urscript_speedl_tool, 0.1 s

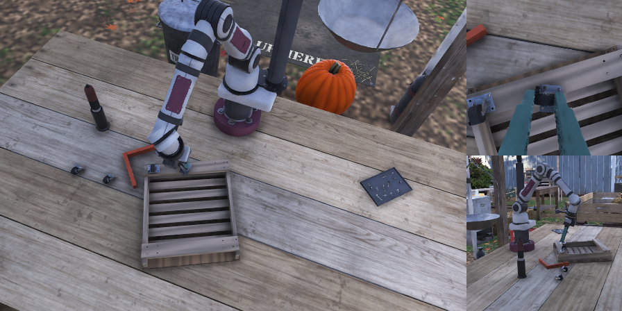R -91 874 552, 10 95 31, 96 -1 -26, 23. Camera 986, 6 83 56, 100 -7 0

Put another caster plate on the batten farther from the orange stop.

speedl(in_tool([-0.137, -0.008, -0.056, 0.25, -0.17, -1.09]), a=5)
rq_move(254)
